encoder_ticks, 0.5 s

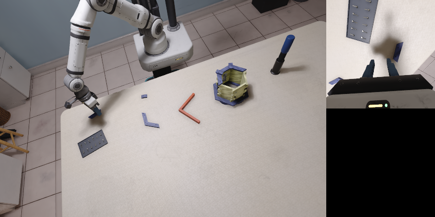R joints 52 33 103 10 40 -5, 421 -415 78, 13 1 -99, -79 -60 -11, 35. Torso joints 419. Base. Camera 1062 -42 937, -53 -2 -85, 23 96 -17
2634,2428,3221,2158,2504,1986,35,419,0,0,2048

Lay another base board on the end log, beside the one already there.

2675,2494,3137,2049,2563,2194,35,419,0,0,2048
